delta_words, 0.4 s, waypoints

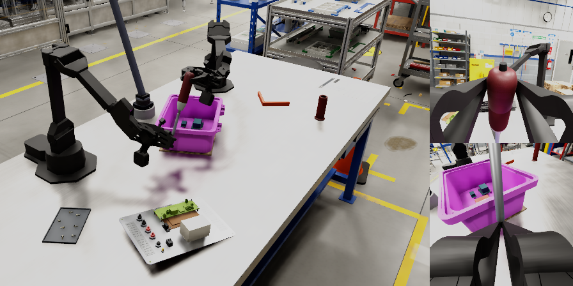R -135 738 1252, 46 52 71, 82 5 -57, 2. L -76 546 1323, -63 -16 -76, -77 -1 64, 35. Camera 852, 2 52 86, 100 -3 0

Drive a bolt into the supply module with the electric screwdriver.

R left 1 up 3 tipleft 1 close 2 L right 1 up 2 tipleft 1 close 10
